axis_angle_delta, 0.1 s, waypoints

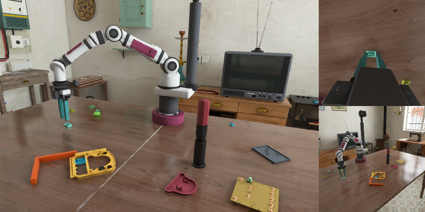R 289 -422 49, 0 0 -100, -25 -97 0, 27. Camera 1018 343 416, -89 -34 -30, -37 93 2

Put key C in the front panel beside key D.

position: -0.6 0.2 -1.1
